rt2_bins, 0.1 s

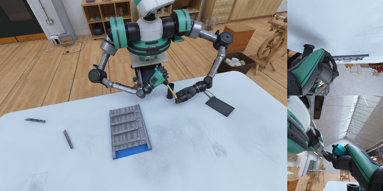R 269 50 181, -54 83 -14, 24 31 92, 0, tips 36 65 102, 20 36 70, 6 34 70, -9 30 67, -20 28 66. L 463 57 91, 36 -92 18, 38 32 87, 0, tips 18 -40 106, 19 -53 108, 7 -44 67, -10 -42 59, -21 -40 54. Base. Camera 956 -221 694, -70 12 -71, 21 98 -5

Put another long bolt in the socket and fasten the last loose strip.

0 128 128 128 128 128 128 255 128 128 128 128 128 128 128 128 128 128 128 128 128 128 128 129 129 129 128 128 128 255 128 128 128 128 128 128 128 128 128 128 128 128 128 128 128 128 128 128
